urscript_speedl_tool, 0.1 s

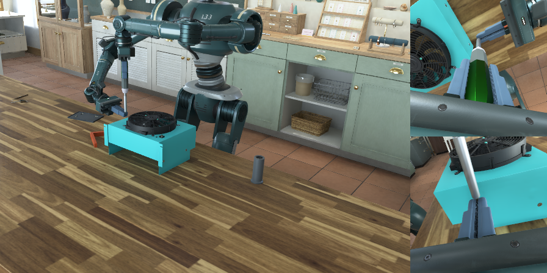R -320 641 1773, 78 19 -59, -60 0 -80, 2. L -313 466 1766, 1 100 0, -22 0 98, 27. Base. Camera 770, 2 38 92, 100 -5 0

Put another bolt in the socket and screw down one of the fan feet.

speedl(in_tool([0.000, 0.000, 0.000, 0.00, 0.00, 0.00]), a=5) # right
rq_move(254) # right
speedl(in_tool([0.000, 0.000, 0.000, -0.01, 0.00, 0.71]), a=5) # left
rq_move(255) # left
set_base([0.000, 0.000, 0.00])
